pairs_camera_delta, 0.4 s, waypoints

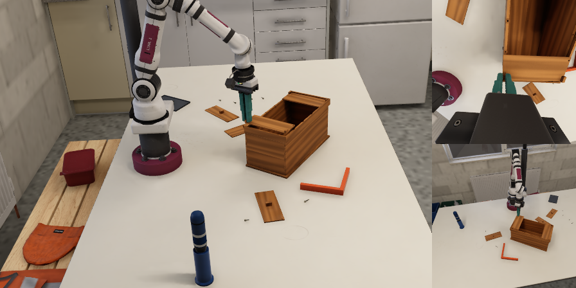R 100 -85 1761, 10 87 48, 79 22 -57, 6. Camera 975, -8 -87 -49

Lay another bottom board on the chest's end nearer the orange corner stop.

position x=+1 y=+14 z=+5 rotation rx=-0.7 ry=+1.2 rz=-0.1 grip=-6
